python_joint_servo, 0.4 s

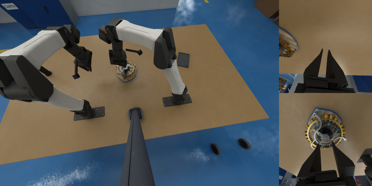R joints 51 37 58 77 84 -44, 342 25 104, 0 17 -99, -100 -8 -1, 38. L joints 8 -3 109 62 88 -8, 322 264 111, 20 -6 -98, 28 96 -1, 17. Camera -103 -9 621, 38 -6 -92, -15 -99 0
right.servo_j([0.884, 0.651, 1.011, 1.348, 1.460, -0.760])
right.gripper.move(0.038)
left.servo_j([0.138, -0.057, 1.907, 1.085, 1.534, -0.146])
left.gripper.move(0.017)

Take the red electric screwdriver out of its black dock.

right.servo_j([0.884, 0.658, 0.968, 1.384, 1.460, -0.760])
